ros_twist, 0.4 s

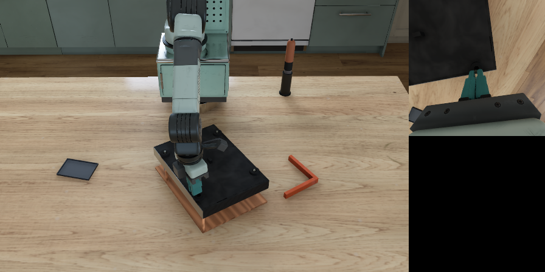R 613 19 136, -5 8 -100, 87 50 0, 6. Camera 1460 63 1033, -77 -1 -64, -1 100 -1

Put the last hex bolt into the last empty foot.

twist: {linear: {x: 0.001, y: -0.002, z: -0.028}, angular: {x: 0.22, y: 0.12, z: 0.00}}
gripper: {position: 0.000}
